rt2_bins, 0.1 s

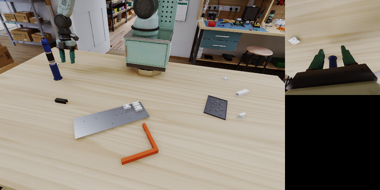R 151 -485 826, 24 1 -97, -4 100 0, 54. Camera 897 161 1247, -77 -16 -61, -23 97 3

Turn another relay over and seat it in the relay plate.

0 124 110 128 128 117 136 110
